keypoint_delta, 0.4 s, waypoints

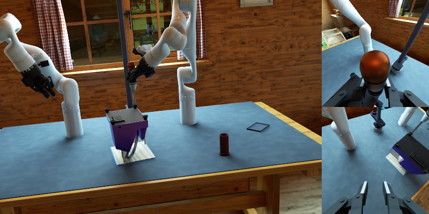R -511 268 1318, 31 88 37, 89 -12 -44, 33. L -152 252 1472, -65 55 52, 63 1 78, 35. Camera 599, -2 27 96, 100 8 0

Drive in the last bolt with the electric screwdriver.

R500501499500499502500499502 L500492499481500477523501529
